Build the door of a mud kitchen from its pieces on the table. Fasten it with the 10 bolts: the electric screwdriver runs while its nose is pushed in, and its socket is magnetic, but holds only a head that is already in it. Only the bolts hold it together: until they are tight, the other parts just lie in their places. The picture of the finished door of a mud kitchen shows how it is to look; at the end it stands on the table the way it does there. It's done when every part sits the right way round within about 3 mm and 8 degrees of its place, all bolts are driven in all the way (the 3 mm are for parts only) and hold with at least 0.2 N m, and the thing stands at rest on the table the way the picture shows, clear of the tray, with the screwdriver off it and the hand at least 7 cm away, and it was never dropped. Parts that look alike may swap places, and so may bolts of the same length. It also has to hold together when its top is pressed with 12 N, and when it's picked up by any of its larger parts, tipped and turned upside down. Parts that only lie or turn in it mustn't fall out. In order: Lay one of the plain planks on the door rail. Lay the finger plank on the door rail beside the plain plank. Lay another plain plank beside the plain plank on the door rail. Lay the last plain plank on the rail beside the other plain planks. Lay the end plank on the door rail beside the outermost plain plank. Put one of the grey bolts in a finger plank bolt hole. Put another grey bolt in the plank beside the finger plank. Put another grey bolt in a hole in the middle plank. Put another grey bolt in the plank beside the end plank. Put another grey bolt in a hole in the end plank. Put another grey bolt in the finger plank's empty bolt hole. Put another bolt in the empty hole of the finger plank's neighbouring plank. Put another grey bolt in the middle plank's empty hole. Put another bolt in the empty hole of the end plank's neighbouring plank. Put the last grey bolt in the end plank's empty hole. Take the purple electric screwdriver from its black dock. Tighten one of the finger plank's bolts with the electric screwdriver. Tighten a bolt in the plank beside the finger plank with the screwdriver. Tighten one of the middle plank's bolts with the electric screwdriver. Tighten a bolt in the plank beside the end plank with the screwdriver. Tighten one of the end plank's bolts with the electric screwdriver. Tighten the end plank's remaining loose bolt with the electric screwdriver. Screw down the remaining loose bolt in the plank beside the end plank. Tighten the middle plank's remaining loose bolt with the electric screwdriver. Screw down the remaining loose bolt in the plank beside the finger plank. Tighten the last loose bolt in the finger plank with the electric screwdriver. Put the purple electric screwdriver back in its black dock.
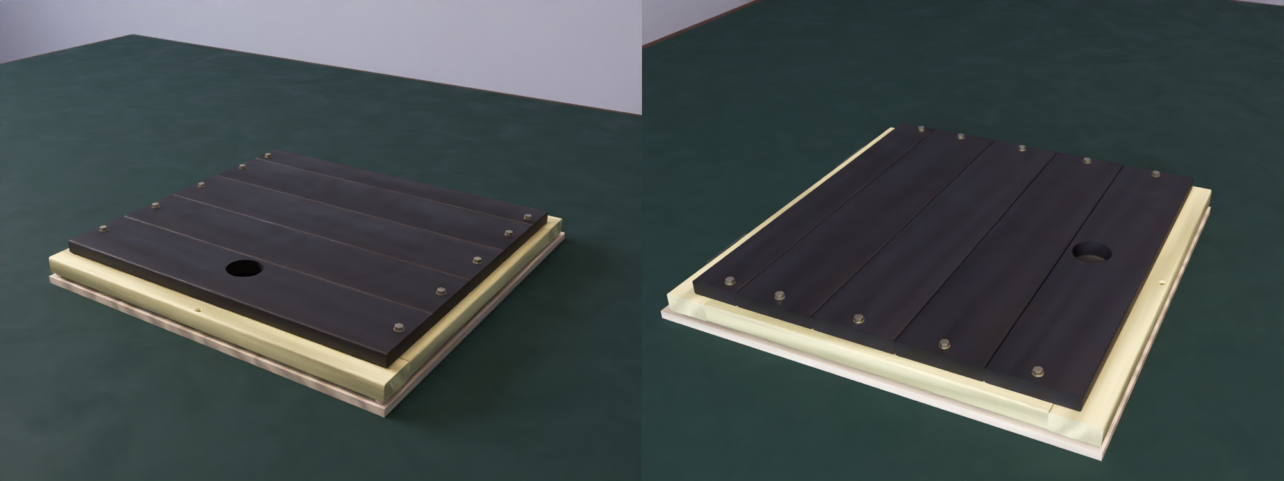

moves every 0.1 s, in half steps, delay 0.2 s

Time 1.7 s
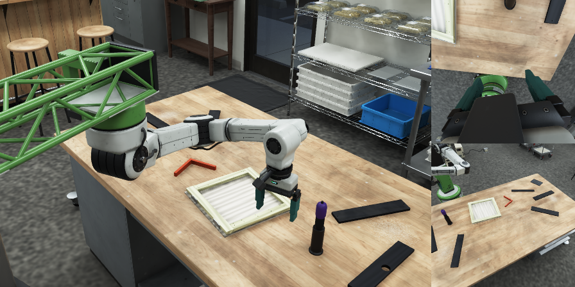C530 R540704509500600500584500446094e484667566

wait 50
B502500499
B506500495
B511501491
R500500500 B516501486
B521501482
B526501479
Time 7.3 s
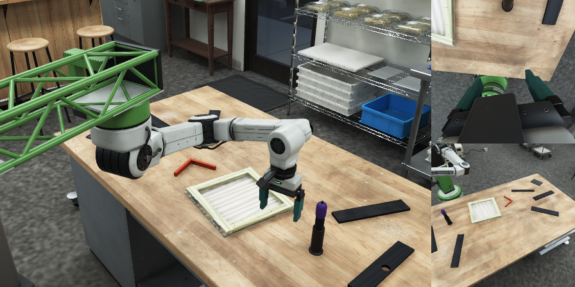C530 R544704509500600500583500444094e491667567

B530501475
B533501472
B536501470
B537502469
B538502468
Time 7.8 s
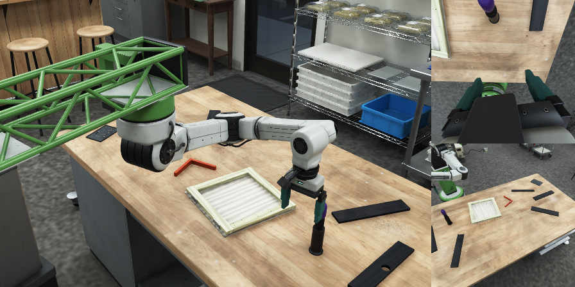C530 R559704508500600500578500437094e508667571

B538501469
B537501470
B534501471
B531501473
B528501477
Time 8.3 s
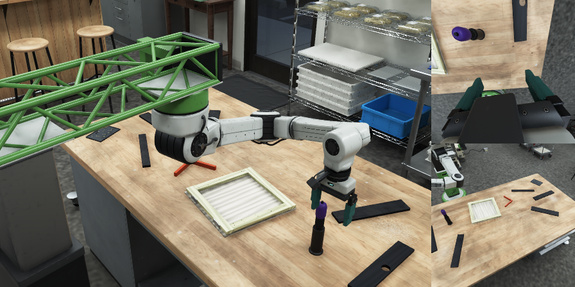C530 R580704506500600500570500428094e536667574

B524501481
B519501484
B513501488
B508501494
hold
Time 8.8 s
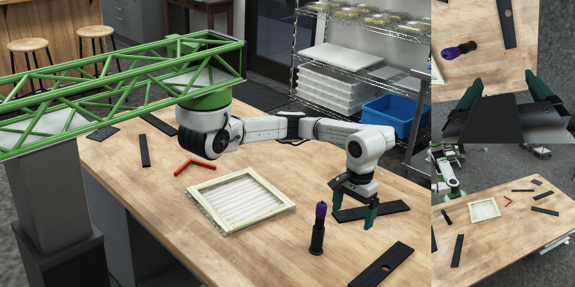C530 R592704503500600500564500423094e556667574

hold
hold
hold
hold
hold
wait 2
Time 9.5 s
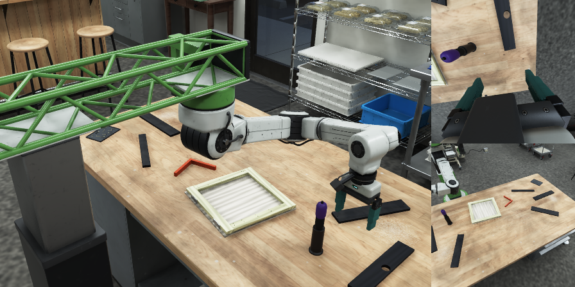C530 R594704503500600500564500423094e558667574

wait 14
R502504506500502500486
R508514522500504500500e486484520
R515526546500506500500e474466540
R520538570500508500500e459462551
R523548583500512500500
R527552590500512500500
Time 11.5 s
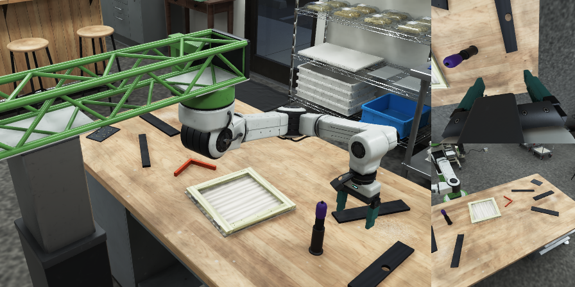C530 R595707507500600500562500421083e556664578

R527556590500512500500e452516533
R527552590500512500500
R527550590500512500500
R527552590500512500500
R525552591501512497500
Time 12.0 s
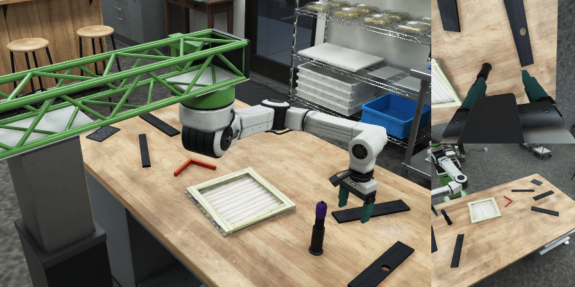C530 R603722533499600500552500414080e541666589

R525552589501514497500
R525552589500514500500
R529552589500512500500
R530550591500512500500
R529552589502512499500
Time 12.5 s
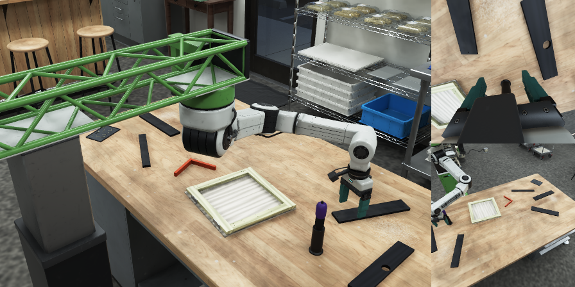C530 R610736557499600500541500409080e535671591

R526550586501512497500
R524548581501512497500
R523544573502510499500
R521538561502508499500
R516528548500506500500
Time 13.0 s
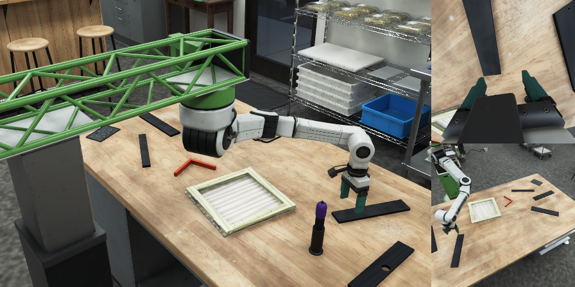C530 R617750580500600500531500405080e537675588

R509518531499504498500
R506510517
R503502507502502499500
hold
hold
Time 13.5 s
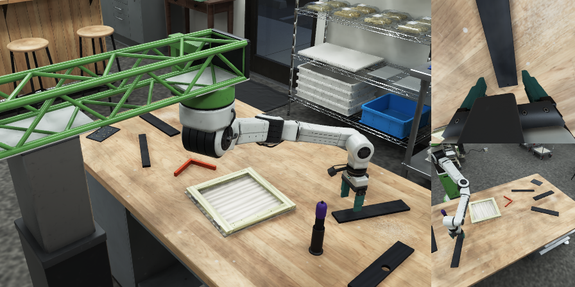C530 R619756589500600499527499404080e540676586

R500500500
hold
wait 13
R500500500500500500491
R506510498
R516524496
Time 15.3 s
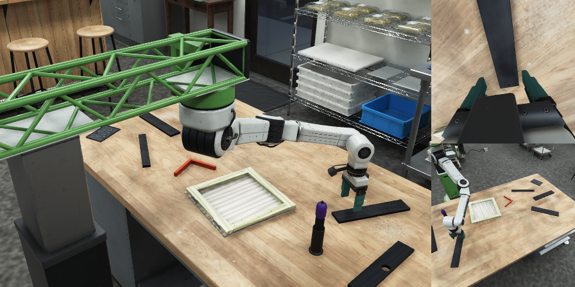C530 R620756590500600500526500403080e540676586

R519532495
R518532496
R512530498
R507526497
R504520499
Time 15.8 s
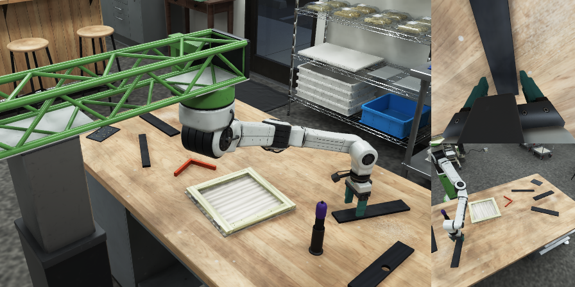C530 R624763589499600500526500403071e546679579

R501516497
R500510500
R500504500500498500500
hold
hold
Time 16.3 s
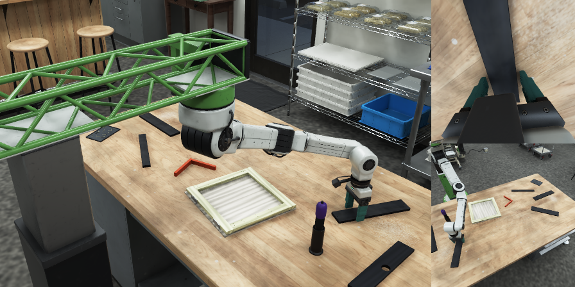C530 R624767589500600500527500404071e547681577

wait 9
R500500500500500500460
R500500500500500500460
R499498498500500500460
hold
R500500500500500500460
R500500500500500500460
R500500500500500500490
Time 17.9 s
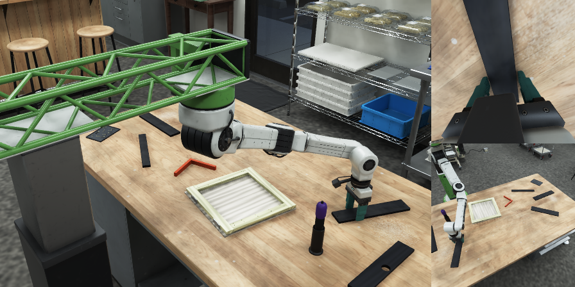C530 R624767588500600500527500404059e547681577

R500500500500500500490
R500500500500500500490
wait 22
R500494500
R498472501e491482521
R489450506499504498500
R460440519500514500500
R433446532500526500500
R410466540500532500500
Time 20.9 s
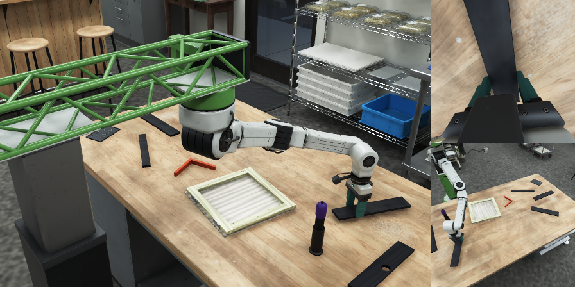C530 R623762589500600500526500403059e545678581

R400482542500536500500e398492553
R396488541500538500500
R395490544498538501500
R395492546498536501500e399490532
R398492547500536500500
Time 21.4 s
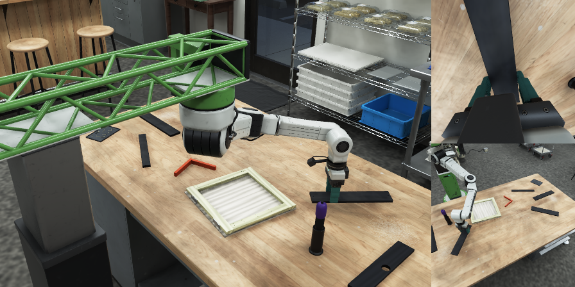C530 R598753600500600501493501400059e515675598

R397496545500538500500
R395500546500538500500
R397500545500536500500e406486505
R397502545500536500500
R399504544500538500500
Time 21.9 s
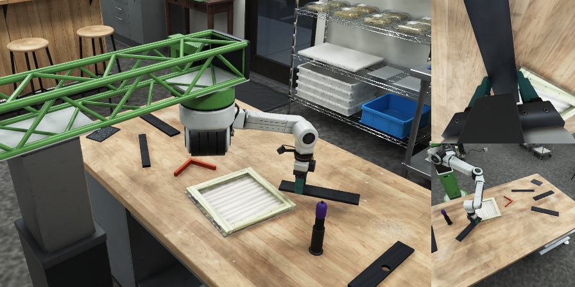C530 R573752611500600500463500407059e494673602

R401508543500536500500
R401508543500536500500e424488490
R399510544500536500500
R400506542498536501500
R406504540500532500500
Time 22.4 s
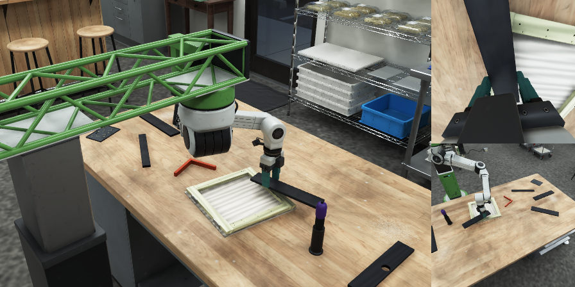C530 R547754622500600500434501425059e471670600

R421504534500528500500e451488484
R438504528500522500500
R460504519500514500500
R474504512500508500500
R489500504
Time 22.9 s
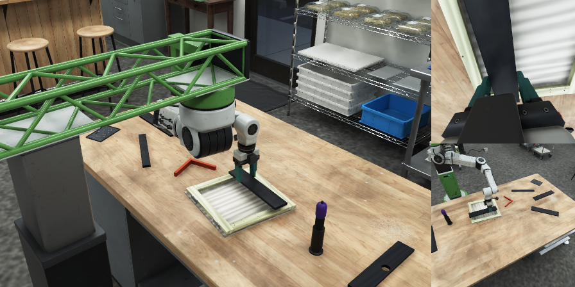C530 R524756632500600500416500446059e456668596

R496498501500502500500
hold
hold
hold
hold
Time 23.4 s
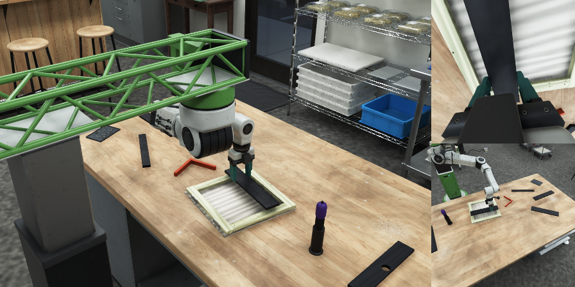C530 R521756634500600500414500450059e454668595

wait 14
R499506498
R499518498
R497522499
R496514500
R497508499
R499506498
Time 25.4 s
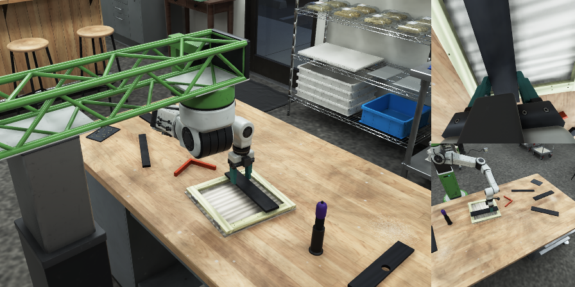C530 R521760634500600500414500450059e455670595

hold
R500500500
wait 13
R500500500500498500500
R502500499
R503500501500498500500
hold
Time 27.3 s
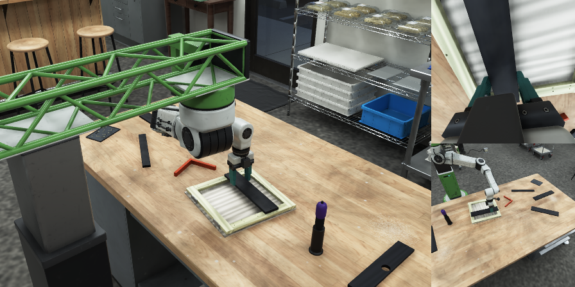C530 R520761633500600500414500449059e455671594

hold
R500498500500498500500
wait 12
R502500499500498500514
R502500499500498500509
hold
hold
hold
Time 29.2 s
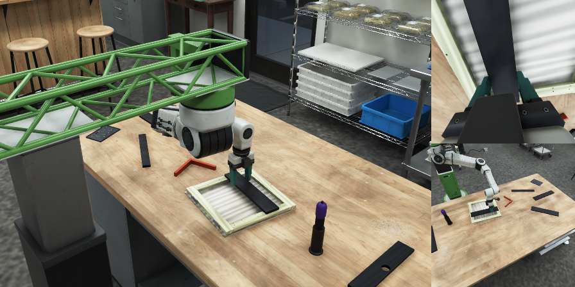C530 R521761634499600500414500449060e455671594

hold
hold
R502494493
R507486485500500500460
R518484468
R528492449e500492504
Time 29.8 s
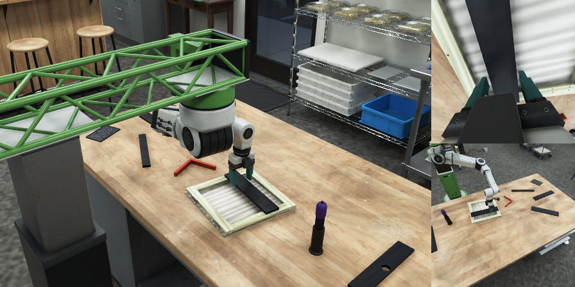C530 R522760632500600500414500448059e455670594

R533496441500502500500
R535494440
R531494446
R526498454
R518502468
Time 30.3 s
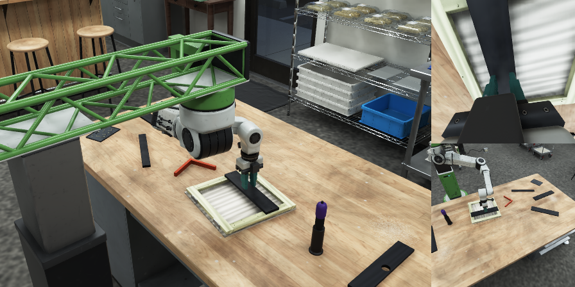C530 R529758619500600501414500449028e455669595

R512508481
R505512492
R503512497
R500508500
hold
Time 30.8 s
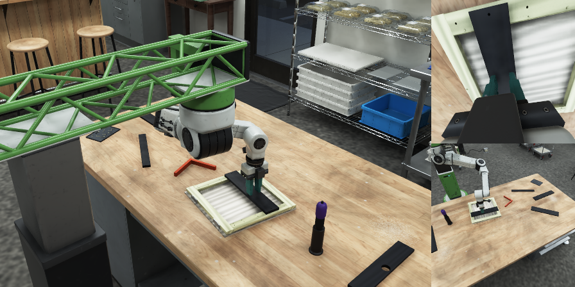C530 R533760613500600500414500449028e458672595

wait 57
R500500500
R501482497
R507458495500502500540e498472507
R526448479500510500540
R553454459500520500540
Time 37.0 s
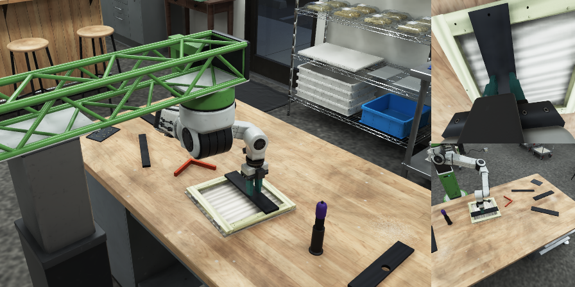C530 R533758613500600500414500449028e457669596

R576474442500528500540
R584488439500532500540e577498524
R589498435498532501537
R591500434500532500500
R592500433500532500500
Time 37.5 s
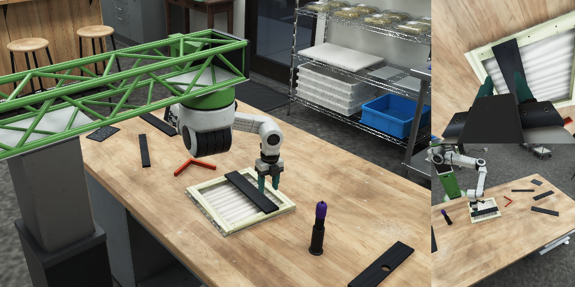C530 R547750602500600500406500466052e468667600

R592498433500532500500e603506506
R593498435500532500500
R591498436499532498500
R590502432499532498500
R590502432500532500500e604504482
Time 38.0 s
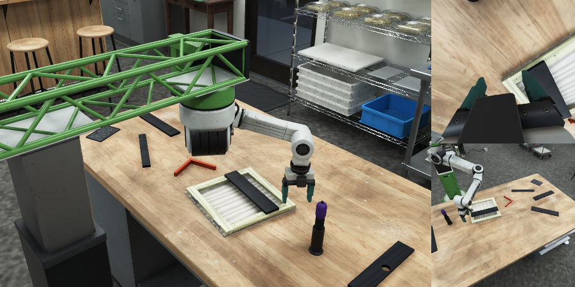C530 R574750583499600500400499498080e500670602

R591504434500532500500
R589504437500532500500
R588506437499532498500
R588506437499532498500e595500456
R589506437501532497500
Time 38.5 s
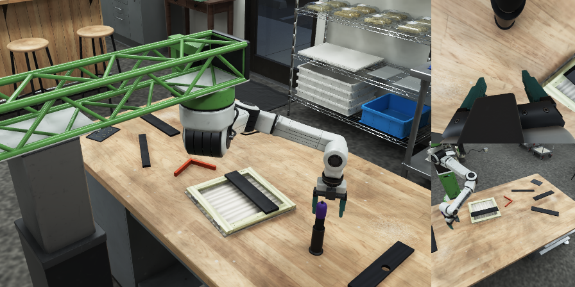C530 R598751565499600500404499528080e527672595

R591504436502532499500
R589506437500532500500
R589506437499532498500
R586508440499530498500e581500425
R583510443499528498500
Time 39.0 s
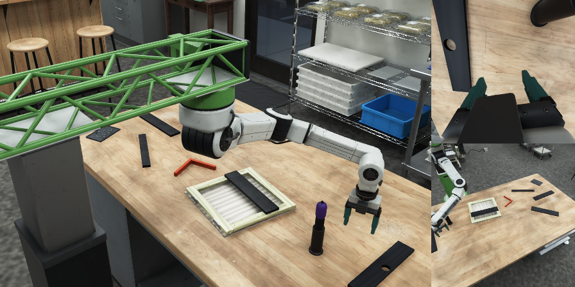C530 R620753550499600500415499552080e547672582

R573508449501526497500
R557506457501520497500
R540504470502514499500
R525504482500510500500
R514502491
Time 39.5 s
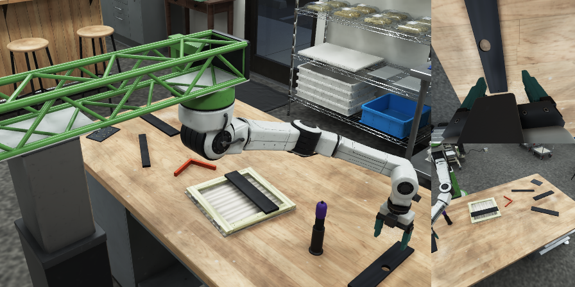C530 R640755536499600500430500571080e565673562

hold
hold
hold
hold
hold
hold
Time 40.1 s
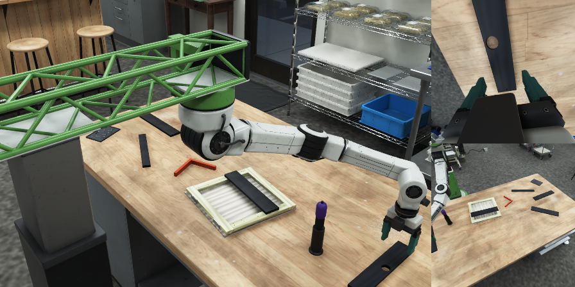C530 R643756533499600500433500574080e568673557

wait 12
R499502498500500500491
R499518498
R497536497501500497500
R496542495
R494538496
R499530498
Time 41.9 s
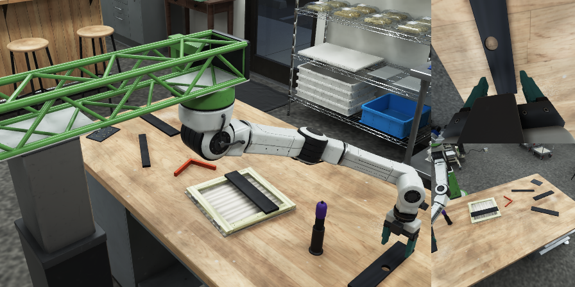C530 R643762533500600500433500574071e568676555

R499524498
R502514499
hold
hold
hold
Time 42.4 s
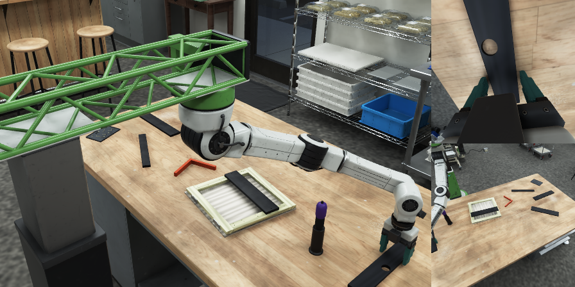C530 R643767532500600500433500574071e568679553

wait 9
R498498501500500500460
R498498501500500500460
R500500500500500500460
hold
R499500498500500500460
R500498500500500500490
